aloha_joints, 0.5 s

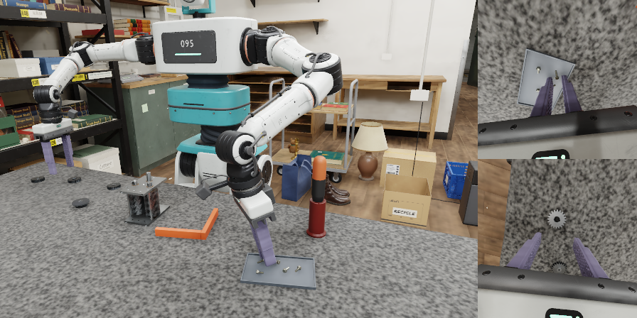R joints 83 86 -108 110 -99 67 -74, 346 -446 55, 0 0 -100, 98 18 0, 70. L joints 74 47 -97 69 81 -81 -21, 486 408 19, -17 17 -97, -71 -70 0, 19. Torso joints 382. Base. Camera 1063 647 451, -84 -44 -32, -45 89 -3
[1.289, 0.823, -1.695, 1.203, 1.409, -1.422, -0.364, 0.15, 1.453, 1.497, -1.890, 1.914, -1.733, 1.165, -1.294, 0.54, 0.382, 0.000, 0.000, 0.000]

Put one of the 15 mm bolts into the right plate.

[1.287, 0.818, -1.695, 1.195, 1.409, -1.420, -0.368, 0.00, 1.453, 1.496, -1.890, 1.914, -1.733, 1.166, -1.294, 0.54, 0.382, 0.000, 0.000, 0.000]
